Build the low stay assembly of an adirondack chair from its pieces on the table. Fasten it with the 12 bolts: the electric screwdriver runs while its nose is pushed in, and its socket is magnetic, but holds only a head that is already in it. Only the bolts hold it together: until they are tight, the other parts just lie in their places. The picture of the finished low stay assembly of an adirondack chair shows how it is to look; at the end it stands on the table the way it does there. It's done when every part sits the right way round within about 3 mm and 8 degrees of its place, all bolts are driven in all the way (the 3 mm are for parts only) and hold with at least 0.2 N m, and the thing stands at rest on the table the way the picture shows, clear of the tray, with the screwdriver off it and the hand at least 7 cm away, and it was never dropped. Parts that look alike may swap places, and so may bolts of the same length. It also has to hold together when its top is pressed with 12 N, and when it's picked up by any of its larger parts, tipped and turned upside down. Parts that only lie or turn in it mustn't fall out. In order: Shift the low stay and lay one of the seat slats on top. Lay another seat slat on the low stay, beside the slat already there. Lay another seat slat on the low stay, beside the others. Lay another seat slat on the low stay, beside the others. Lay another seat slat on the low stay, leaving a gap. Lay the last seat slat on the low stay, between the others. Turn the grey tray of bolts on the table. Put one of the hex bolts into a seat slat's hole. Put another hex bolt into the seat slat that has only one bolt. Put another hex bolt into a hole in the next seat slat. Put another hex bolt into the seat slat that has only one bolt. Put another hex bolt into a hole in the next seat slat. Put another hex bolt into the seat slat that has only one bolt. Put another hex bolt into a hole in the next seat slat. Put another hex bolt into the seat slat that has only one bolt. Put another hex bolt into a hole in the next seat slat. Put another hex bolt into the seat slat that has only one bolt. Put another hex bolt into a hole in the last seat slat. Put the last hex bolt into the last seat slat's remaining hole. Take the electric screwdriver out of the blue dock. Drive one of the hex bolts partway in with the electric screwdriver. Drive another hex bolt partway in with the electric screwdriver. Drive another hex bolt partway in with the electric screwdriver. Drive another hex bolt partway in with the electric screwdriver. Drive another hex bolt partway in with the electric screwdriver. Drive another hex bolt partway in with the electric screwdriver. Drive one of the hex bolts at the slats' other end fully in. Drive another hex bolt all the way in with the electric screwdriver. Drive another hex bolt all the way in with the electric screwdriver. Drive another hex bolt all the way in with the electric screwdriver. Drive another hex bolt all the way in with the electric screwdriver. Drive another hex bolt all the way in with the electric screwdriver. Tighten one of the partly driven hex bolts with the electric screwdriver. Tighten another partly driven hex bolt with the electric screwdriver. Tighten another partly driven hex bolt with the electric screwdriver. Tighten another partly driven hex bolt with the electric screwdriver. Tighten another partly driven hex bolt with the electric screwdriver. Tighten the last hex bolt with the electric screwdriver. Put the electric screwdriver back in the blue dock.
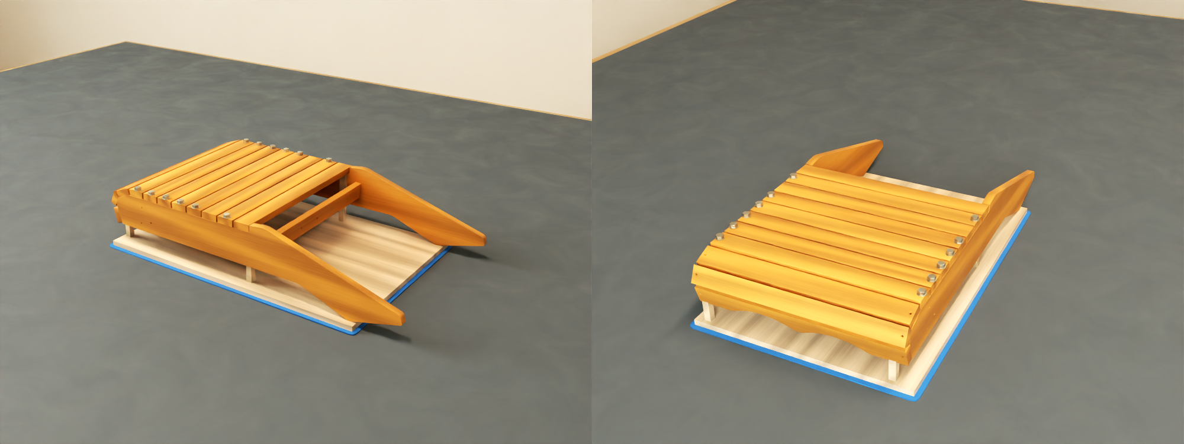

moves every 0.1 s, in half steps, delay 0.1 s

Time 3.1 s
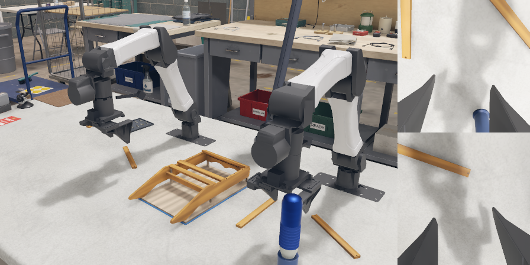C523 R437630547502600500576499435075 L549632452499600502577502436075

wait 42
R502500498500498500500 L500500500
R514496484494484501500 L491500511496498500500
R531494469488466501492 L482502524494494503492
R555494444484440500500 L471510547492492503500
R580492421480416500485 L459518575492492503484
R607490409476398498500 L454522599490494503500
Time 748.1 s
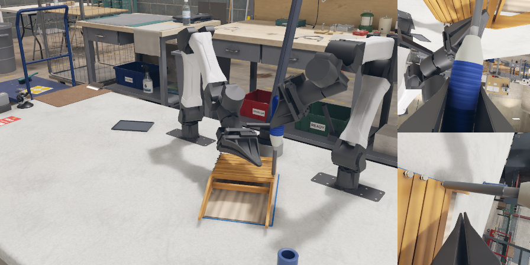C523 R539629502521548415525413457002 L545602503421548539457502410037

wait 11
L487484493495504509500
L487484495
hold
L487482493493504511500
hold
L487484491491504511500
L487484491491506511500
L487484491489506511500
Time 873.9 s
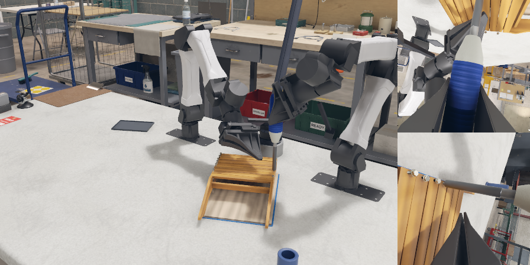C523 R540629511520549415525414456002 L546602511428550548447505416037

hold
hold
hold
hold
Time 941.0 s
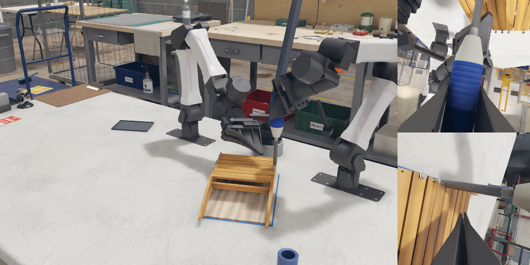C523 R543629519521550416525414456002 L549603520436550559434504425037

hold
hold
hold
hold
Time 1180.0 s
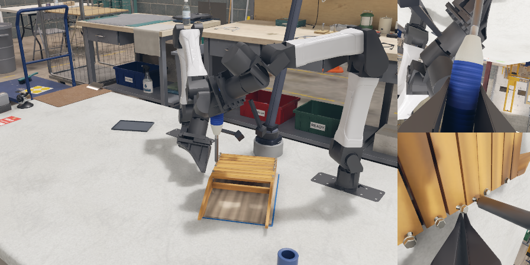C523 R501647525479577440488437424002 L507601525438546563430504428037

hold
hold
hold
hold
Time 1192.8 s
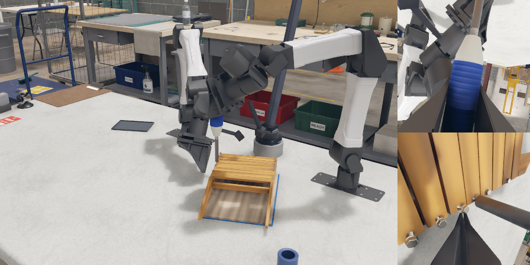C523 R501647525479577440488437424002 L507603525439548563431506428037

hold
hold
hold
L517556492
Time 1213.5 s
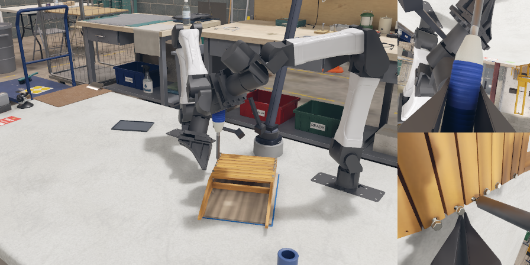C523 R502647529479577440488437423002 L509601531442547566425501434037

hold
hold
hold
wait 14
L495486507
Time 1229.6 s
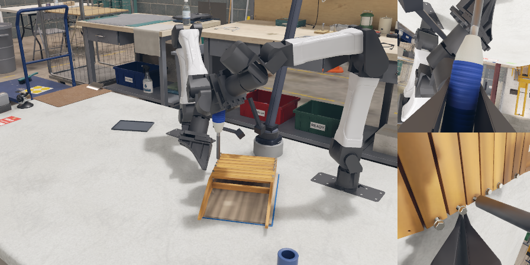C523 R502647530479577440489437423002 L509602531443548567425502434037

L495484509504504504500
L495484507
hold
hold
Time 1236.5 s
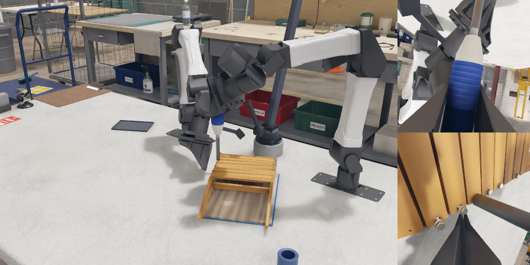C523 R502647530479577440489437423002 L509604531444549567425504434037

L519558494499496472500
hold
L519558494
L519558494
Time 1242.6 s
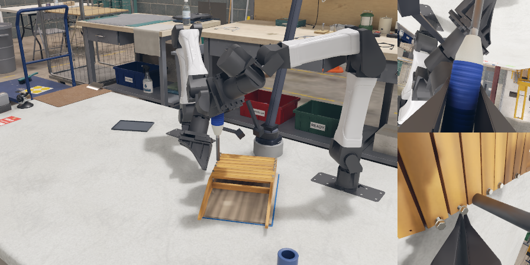C523 R502647530479577440489437423002 L508604531444549567425504434037

L504476502501502508500
L495440507500504522500
L489414509501508534500
L483402512502510540500
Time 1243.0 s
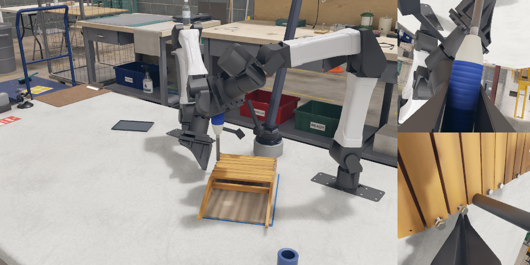C523 R502647530479577440489437423002 L509603531443548567425503434037

L483390514502510544500
L486388516503510546500
L487390515
L491400513500508540500
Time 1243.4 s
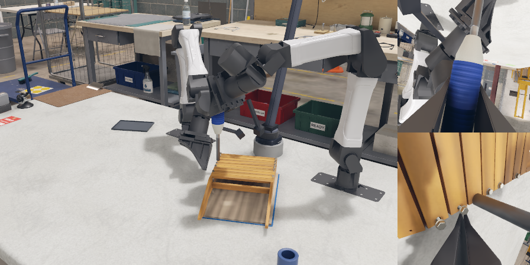C523 R502647530479577440489437423002 L509602531443548567425503434037

L497408510500506536500
L503416508499506532500
L505426508
hold
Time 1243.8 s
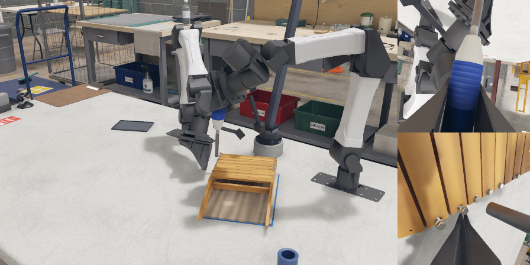C523 R502647530479577440489437423002 L509599531441545567425499434037

R497502508 L499432512501508526500
R498502516 L492426525503516530500
R498504524502504500500 L486420536505522534500
R501504532 L484418540506524536500
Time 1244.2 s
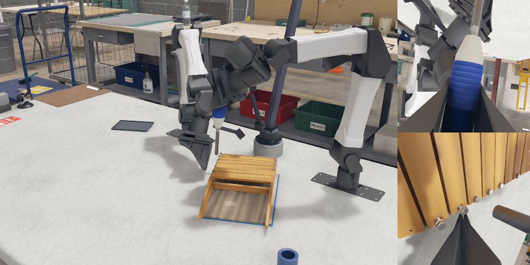C523 R502647530479577440489437423002 L510598531440545567425498434037

R502506538 L486422540505522532500
R503508534 L490442535504516524500
R501508526502502502500 L494466525503510514500
L500486516504504504500
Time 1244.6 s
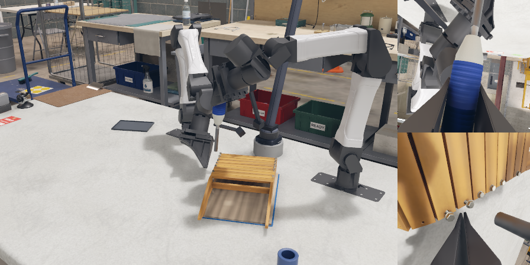C523 R503647532480577439488437424002 L510596534443543570422497438037

L505500512504502498500
L505506512504502496500
L505508514504502496500
R497506512 L501506514
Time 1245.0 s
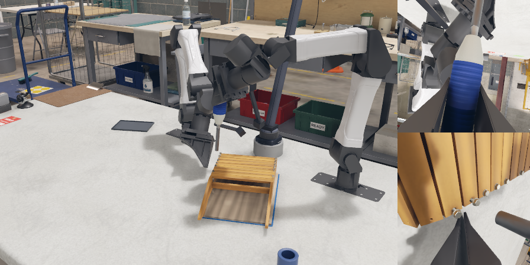C523 R503647533479577440488437423002 L511597535444544570422499438037

L499502512504502500500
L495496511
L493492509502502504500
hold
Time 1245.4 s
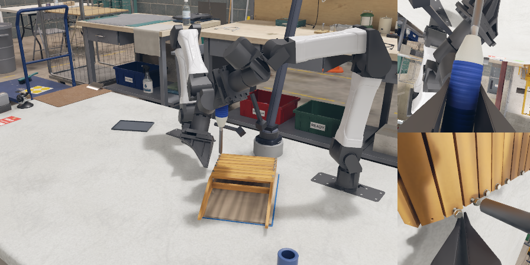C523 R503647534479577440488437423002 L512599536445545570422502438037

hold
hold
hold
hold
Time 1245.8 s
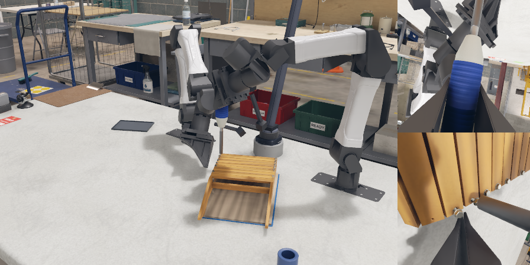C523 R503647534479577440488437423002 L512600536446546570422503438037

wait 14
L493480507503502510500
L495460509502504518500
L497442508502506524500
L497438508
L495436511503506526500
L488430517503508526500
L480430522
L481448514502508522500
L482468504502506518500
L483476496502504516500
L483480492
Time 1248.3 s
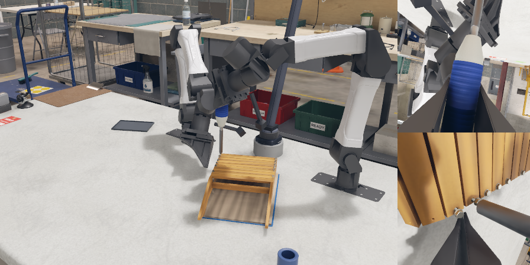C523 R503647534479577440488437423002 L512599536446546571422502438037

L483482496501504514500
L483482496
hold
hold
hold
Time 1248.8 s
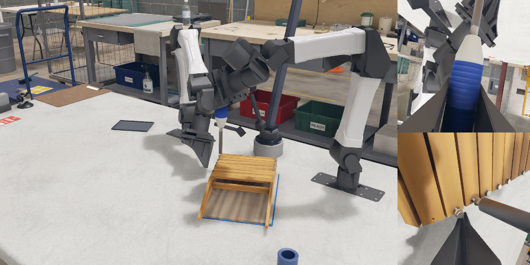C523 R503647534479577440488437423002 L512600535445546570422502438037

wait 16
L486474503
L489464509502508518500
L490454517500510522500
L490452519500512524500
L490452517
L489452513500510524500
L487452513500510524500
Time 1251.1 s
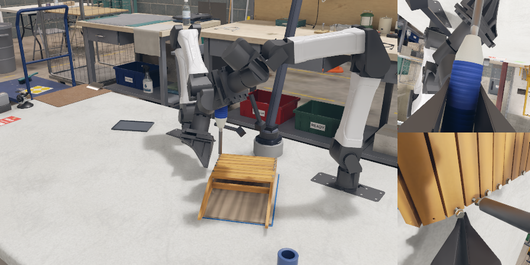C523 R503647534479577440488437423002 L512600536446546571421501439037

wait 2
L485460514500510520500
L483468514502510518500
L483472514502508516500
L481476512501508514500
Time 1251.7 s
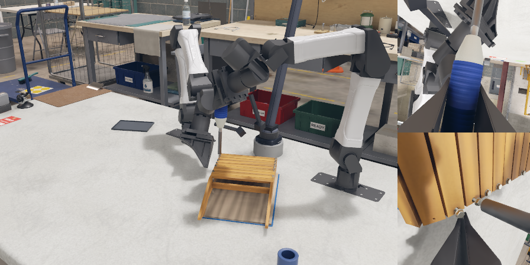C523 R503647534479577440488437423002 L511600536446546571421500439037

L481478512501508512500
L481478510501506512500
L483476510501506512500
hold
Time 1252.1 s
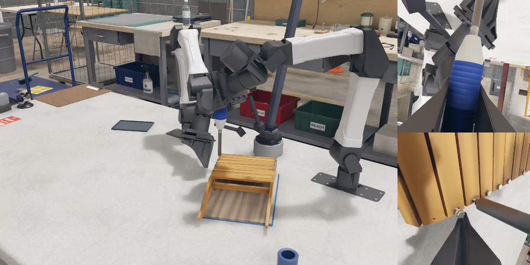C523 R503647534479577440488437423002 L511601536447546571420501440037

hold
hold
hold
hold
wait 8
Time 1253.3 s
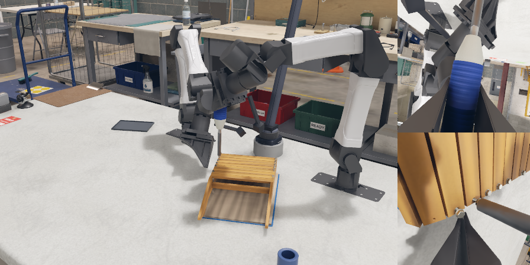C523 R503647534479577440488437423002 L511601536447547571420501440037

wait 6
L487470509501506514500
L493450509502506520500
L499432506503506526500
L499426506503506528500
L499426506501506528500
L496428504501506530500
L494432501499506530500
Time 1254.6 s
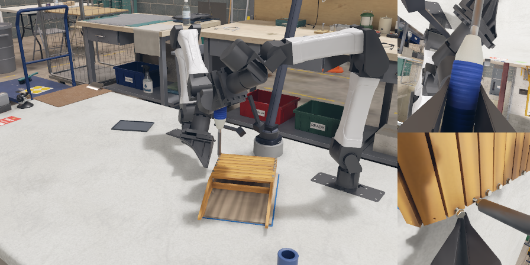C523 R503647534479577440488437423002 L511600535446546571421500439037

hold
L492438501
L492438501502504524500
L494438503504502522500
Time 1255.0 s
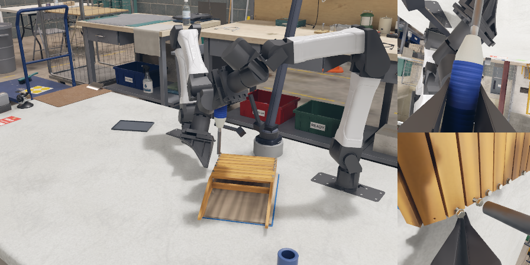C523 R503647534479577440488437423002 L511599535446546570420499439037

hold
L494440503504502520500
L490452503506502516500
L484464504505502512500
L482470502
L482474502505502510500
L482478500505502508500
L482478500
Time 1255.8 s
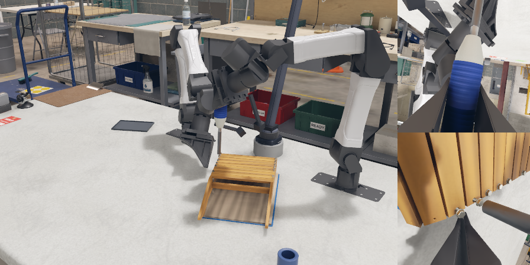C523 R503647534479577440488437423002 L511600535446546570421500439037

L484476500
hold
L484470502503502512500
hold
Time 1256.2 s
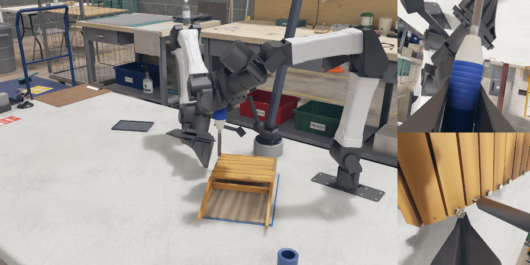C523 R503647534479577440488437423002 L511601535446547570421501439037

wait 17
L488478501503502508500
L492488501502502504500
L494496501502502500500
L496504500500500498500
L500514498499500492500
L504524496499498488500
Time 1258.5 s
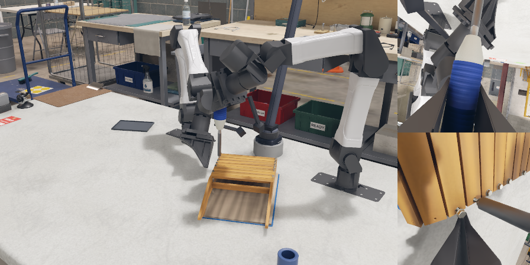C523 R503647534479577440488437423002 L511601535447547570421502439037

L504526496
hold
hold
hold
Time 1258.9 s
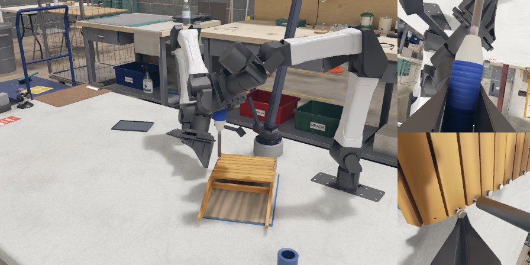C523 R503648534479577440488437423002 L511602535447547570421502439037

hold
hold
hold
hold
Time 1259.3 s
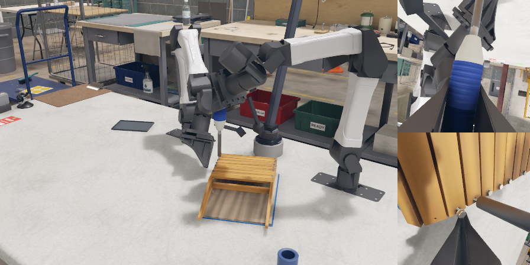C523 R503648534479577440488437423002 L511602535447547570421502439037

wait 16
L506518495
L508522495499498488500
L507534493498498484500
L509546493498496480500
L513552491498496476500
L515558490497496474500
L515560490497496472500
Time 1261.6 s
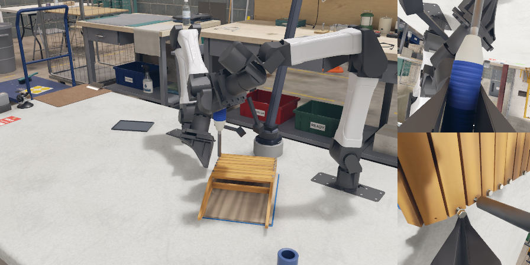C523 R503648534479577440488437423002 L511602535447548570421502439037

L517562490
hold
hold
L517558490
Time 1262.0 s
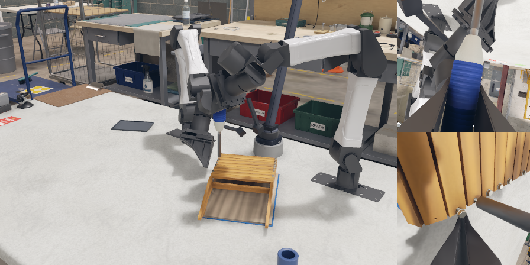C523 R503648534479577440488437423002 L510603535448548570421503439037

hold
hold
L517558490
L517558490495494472500
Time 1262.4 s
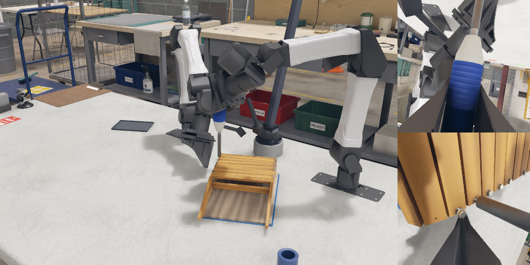C523 R503648534479577440488437423002 L510603535448548570421503439037

hold
L517560490
hold
hold
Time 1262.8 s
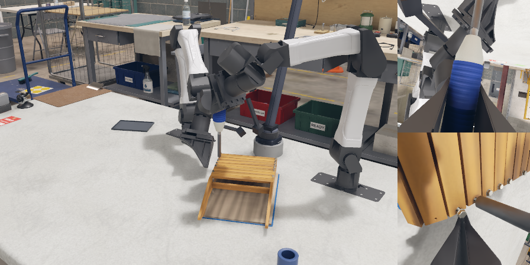C523 R503648534479577440488437423002 L510603535448548570421503439037

L517558490
L515558490
hold
L515560490
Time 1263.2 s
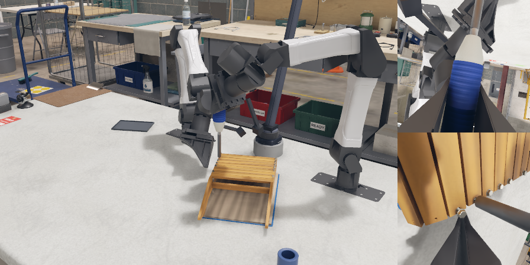C523 R503648534479577440488437423002 L510603535448548570421503439037

hold
hold
hold
hold
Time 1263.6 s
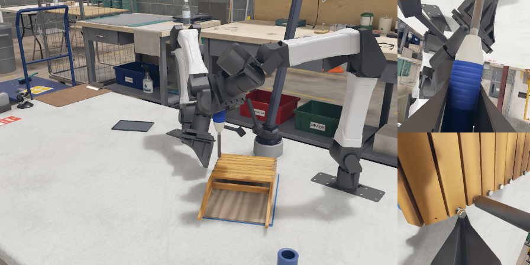C523 R503648534479577440488437423002 L510604535448548570421503439037

hold
hold
hold
L517560488
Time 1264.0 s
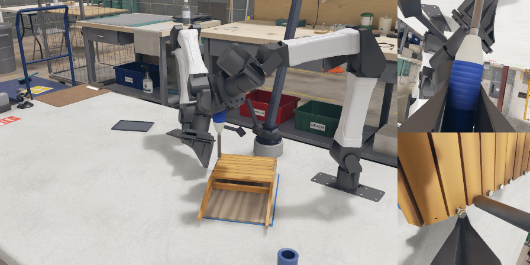C523 R503648534479577440488437423002 L510604535448548570421503439037

hold
hold
L517560490
hold
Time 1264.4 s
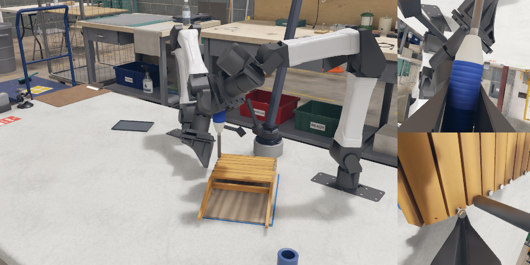C523 R503648534479577440488437423002 L510604535448548570421503439037

hold
hold
hold
hold
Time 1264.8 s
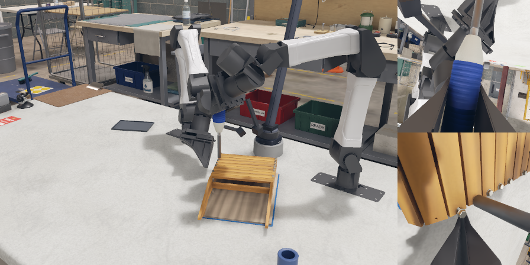C523 R503648534479577440488437423002 L510604535448548570421504439037

L517560488495494472500
hold
L517560488
hold
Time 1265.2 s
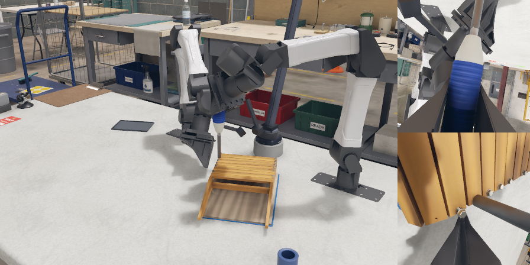C523 R503648534479577440488437423002 L510604535448549570421504439037

L517558490
L517560488
hold
hold
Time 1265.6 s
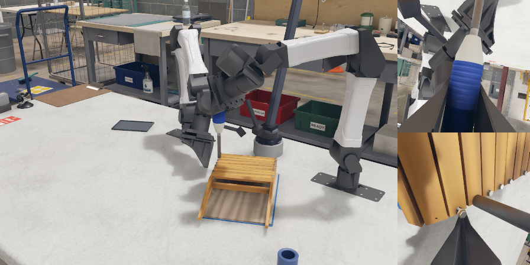C523 R503648534479577440488437423002 L510604535448549570421504439037

hold
hold
hold
R495502507
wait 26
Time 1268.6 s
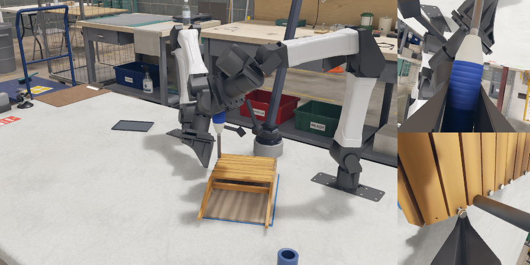C523 R503648534479577440488437423002 L510604535448549570421504439037

L515550490496496476500
L510518495497498490500
L502480500499500506500
L494444505502504522500
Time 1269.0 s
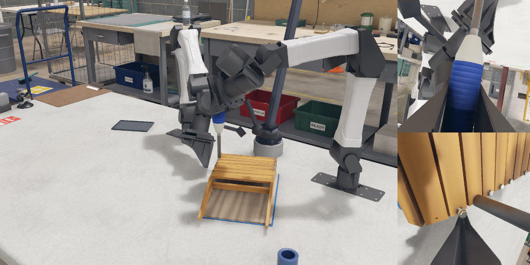C523 R503648534479577440488437423002 L510604535448549570421504439037

L487416509503508534500
L483402512504510540500
L483392514504510544500
L483388514505510546500
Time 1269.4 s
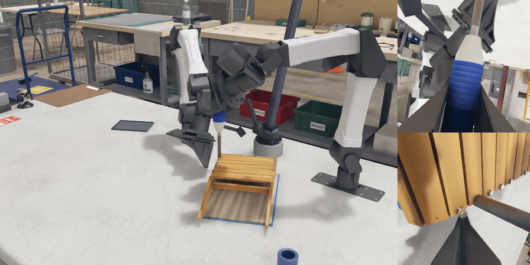C523 R503648534479577440488437423002 L510603535447547571421503439037

L485388514
L491398513502508542500
L495406511500508536500
L501408510500506536500
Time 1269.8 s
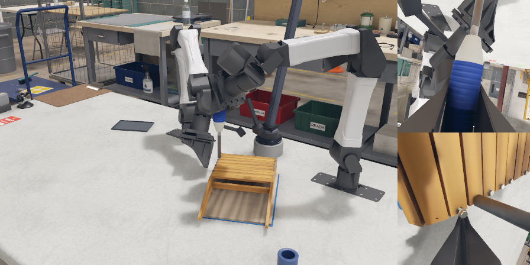C523 R503648534479577440488437423002 L510602535447547571421503439037

L505410508499504534500
hold
R495502509 L497424510501506530500
R495504513 L486424524503514532500
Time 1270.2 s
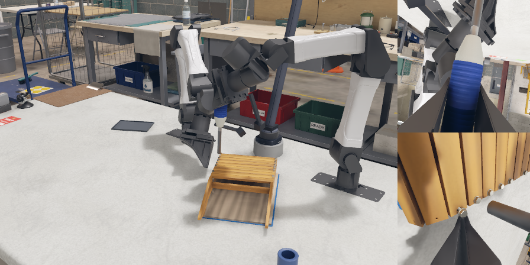C523 R503648534479577440488437423002 L511598535445545570421499439037

R496506519502504502500 L478422538505522534500
R496506524 L474420545506524536500
R499506530 L474424545507524533500
R499506534 L482444536506518523500
